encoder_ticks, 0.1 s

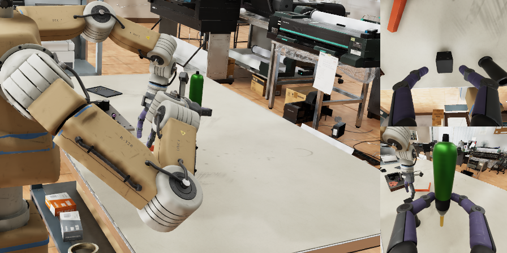R joints 46 35 -49 125 -30 -40 161, 474 -39 1048, 69 68 -25, 71 -71 1, 27, tips 0 -23 145, 0 20 146. L joints 100 5 -140 46 -66 46 -139, 476 263 857, -20 1 -98, -2 -100 0, 63, tips 0 40 146, 0 -40 147. Torso joints 482. Base. Camera -175 -1186 1457, 46 82 -33, 88 -46 8
2566,2449,1495,3475,1711,1590,3882,27,0,-23,145,0,20,146,3180,2109,458,2572,1293,2571,463,63,0,40,146,0,-40,147,482,0,0,2048

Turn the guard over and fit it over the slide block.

2566,2449,1495,3475,1710,1590,3883,12,0,4,133,0,-20,124,3177,2108,457,2569,1296,2571,463,63,0,40,146,0,-40,146,482,0,0,2048
